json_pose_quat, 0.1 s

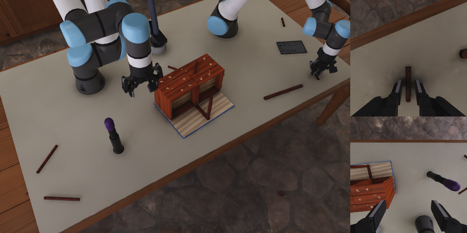R 480 -289 326, -1 -1 -100, 0 -100 1, 85. L 585 629 26, -1 0 -100, -36 -93 0, 26. Camera 1093 -509 1119, -48 27 -83, 49 87 0
{"right": {"position": [0.480, -0.289, 0.326], "rotation": [0.004, 1.000, 0.000, -0.004], "gripper": 0.085}, "left": {"position": [0.585, 0.629, 0.026], "rotation": [0.002, -0.983, 0.184, 0.004], "gripper": 0.026}}

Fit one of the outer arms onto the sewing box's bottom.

{"left": {"gripper": 0.011}}
